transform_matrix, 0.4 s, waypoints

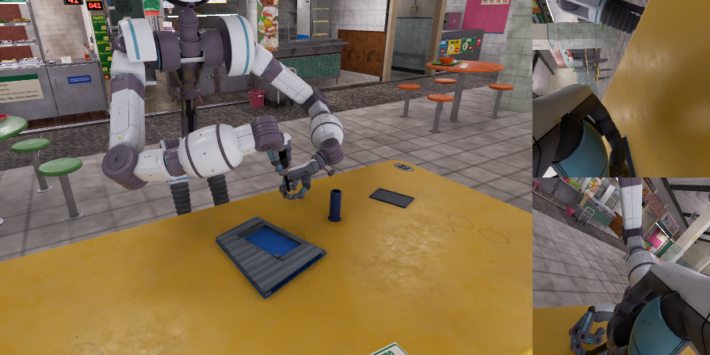R 490 179 967, -18 29 -94, -67 66 33, 23, tips 21 30 153, 34 72 154, 11 75 155. L 458 228 808, 59 -59 -55, 71 71 0, 0, tips 24 -51 133, 28 -66 135, 9 -55 81. Base. Camera 1529 -368 1458, -83 38 -42, 43 90 -3
right matrix: -0.719 -0.671 -0.181 0.490 -0.691 0.662 0.290 0.179 -0.075 0.334 -0.940 0.967; gripper: 0.023; thumb: 0.021 0.030 0.153; index: 0.034 0.072 0.154; middle: 0.011 0.075 0.155
left matrix: -0.386 0.708 0.591 0.458 0.388 0.706 -0.592 0.228 -0.837 0.001 -0.548 0.808; gripper: 0.000; thumb: 0.024 -0.051 0.133; index: 0.028 -0.066 0.135; middle: 0.009 -0.055 0.081
base: 0.000 0.000 0.000

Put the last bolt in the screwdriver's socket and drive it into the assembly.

right matrix: -0.718 -0.674 -0.172 0.484 -0.691 0.662 0.290 0.187 -0.082 0.328 -0.941 0.945; gripper: 0.008; thumb: 0.023 0.062 0.143; index: 0.031 0.056 0.147; middle: 0.008 0.056 0.145
left matrix: -0.386 0.708 0.592 0.458 0.388 0.707 -0.592 0.228 -0.837 0.001 -0.548 0.808; thumb: 0.025 -0.053 0.132; index: 0.028 -0.064 0.134
